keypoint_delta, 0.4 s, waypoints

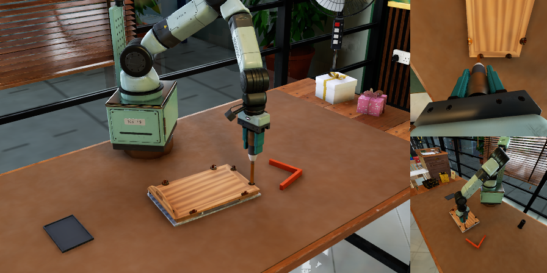R 137 708 1333, 0 100 0, -65 0 76, 37. Camera 875, -1 45 89, 100 2 0

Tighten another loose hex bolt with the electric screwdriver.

R502500501493499508506499493
